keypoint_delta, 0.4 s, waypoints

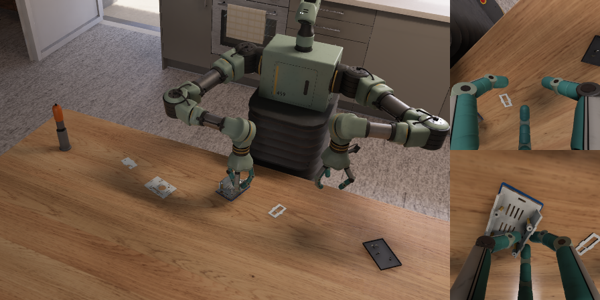R 98 1117 1225, 1 100 -8, 72 -7 -69, 16, tips 0 -17 146, 14 9 145, -13 9 146. L 401 1019 1148, 0 100 0, 87 0 -49, 62, tips 0 39 141, 34 -19 141, -33 -20 141. Base. Camera 1158, 3 61 79, 100 -4 0

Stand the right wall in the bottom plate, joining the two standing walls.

R501477499496501503502501497t500498501i503501501m498500501 L500500500504500498497500502t500501501i501500501m500500500 B500500500
